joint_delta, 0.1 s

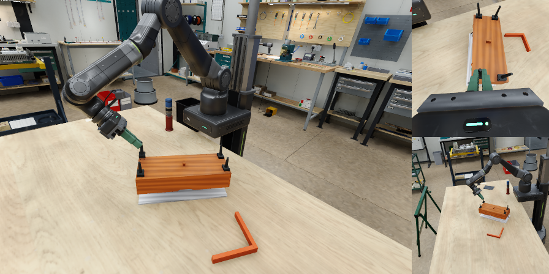R joints -9 60 57 32 96 -151, 573 144 185, -54 45 -71, 49 85 17, 7. Torso joints 503. Base. Camera 843 721 552, -63 -61 -48, -72 69 7

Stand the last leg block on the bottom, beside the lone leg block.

R501507502501491497493 B500500500
